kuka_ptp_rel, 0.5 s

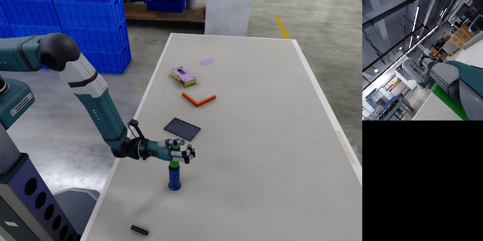R joints 95 72 95 -85 88, 32 -682 974, 53 -84 10, -85 -52 12, 0, tips 64 96 80, 23 80 105, 5 84 111. Torso joints 710. Base. Camera -522 -731 1551, 74 10 -66, 13 -99 0

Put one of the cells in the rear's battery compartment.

PTP_REL {A1 1.92, A2 -5.32, A3 5.73, A4 6.99, A5 1.59}
